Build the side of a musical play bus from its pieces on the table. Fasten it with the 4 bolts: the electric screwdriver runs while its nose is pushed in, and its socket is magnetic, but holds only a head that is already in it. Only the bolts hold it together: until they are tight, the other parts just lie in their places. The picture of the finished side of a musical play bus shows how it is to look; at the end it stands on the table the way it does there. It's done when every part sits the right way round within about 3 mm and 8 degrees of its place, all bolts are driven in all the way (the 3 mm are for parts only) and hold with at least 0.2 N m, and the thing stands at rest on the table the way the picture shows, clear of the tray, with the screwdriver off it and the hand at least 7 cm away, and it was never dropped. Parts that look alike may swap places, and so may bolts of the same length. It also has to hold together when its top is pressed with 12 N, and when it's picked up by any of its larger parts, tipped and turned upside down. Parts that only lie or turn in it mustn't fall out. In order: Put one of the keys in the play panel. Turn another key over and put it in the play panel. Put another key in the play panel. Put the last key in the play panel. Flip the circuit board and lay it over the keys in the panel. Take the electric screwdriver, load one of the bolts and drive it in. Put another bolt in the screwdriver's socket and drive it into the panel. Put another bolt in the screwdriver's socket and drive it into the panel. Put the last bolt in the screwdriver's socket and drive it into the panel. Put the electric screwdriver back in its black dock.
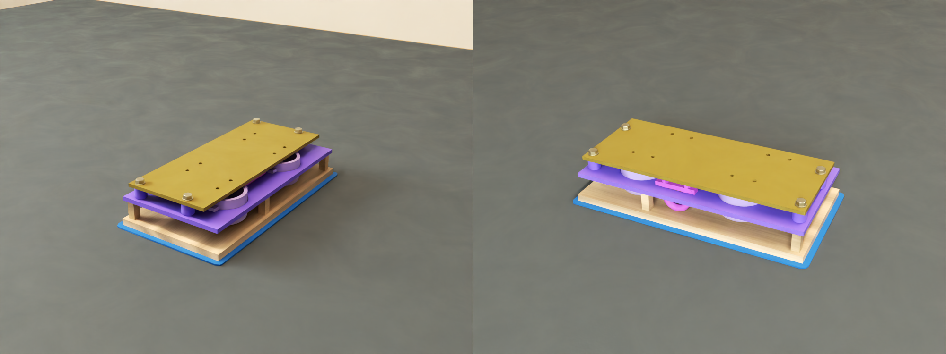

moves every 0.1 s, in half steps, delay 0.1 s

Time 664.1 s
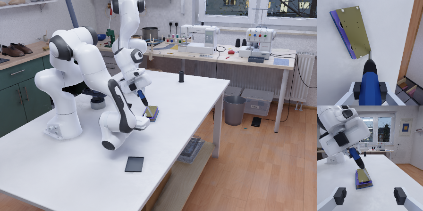C525 R470672603542486590591501457079e408568567 L473667649541590484581456461028e452548746

L496482500503500505500
L500486500
hold
hold
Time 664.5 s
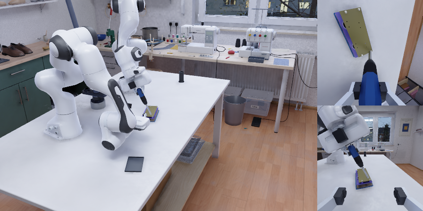C525 R470672603542486590590501457079e408568567 L472664649539591485582458460028e451547748

hold
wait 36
L500494500
L500488500
L504478503
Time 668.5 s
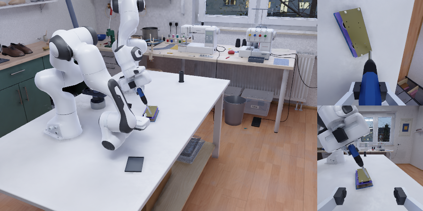C525 R470672603542486590591500457079e408568567 L473663649539591485582458460028e451547749

L507472505
L519468510499498503500
L530464518
L551466526500496504500
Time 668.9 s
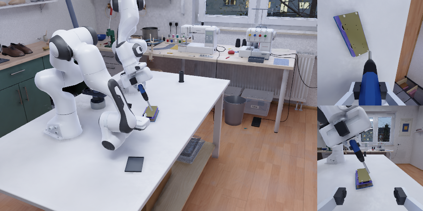C525 R470672603542486590591500457079e408568567 L475657650538591485582459461028e451545753

L567468534500496504500
L584474545500494504500
L591476548498492505500
L594478551498492505500
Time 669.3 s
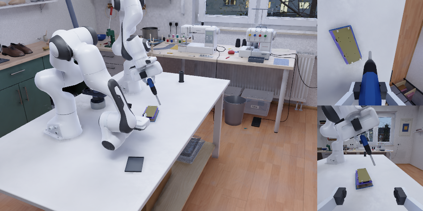C525 R470672603542486590590500457079e408568567 L490651658535592486585462463028e451543761

L594478551500492504500
L590480555500492504500
L587482562501492506500
L583484568499492507500
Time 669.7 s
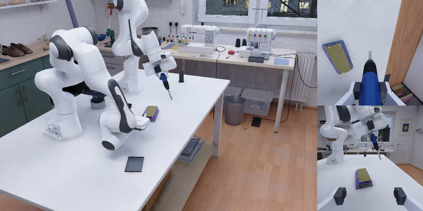C525 R470672603542486590590501457079e408568567 L510647669532594487588466468028e452542768

L579486573501492506500e509498536
L573486574500492504500
L565486572500494504500
L564486574500492504500
